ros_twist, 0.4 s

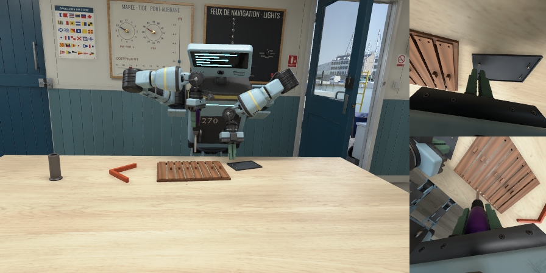R 401 -155 962, 0 0 -100, 87 -50 0, 34. L 423 28 805, 37 2 -93, -7 100 0, 5. Base. Camera 1620 -242 1194, -97 11 -23, 10 99 4

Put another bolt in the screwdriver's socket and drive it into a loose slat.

right_twist: {linear: {x: 0.000, y: 0.000, z: 0.000}, angular: {x: 0.00, y: 0.00, z: 0.00}}
right_gripper: {position: 0.000}
left_twist: {linear: {x: 0.001, y: 0.025, z: 0.000}, angular: {x: 0.17, y: 0.15, z: -0.56}}
left_gripper: {position: 0.008}
cmd_vel: {linear: {x: 0.000, y: 0.000}, angular: {z: 0.000}}
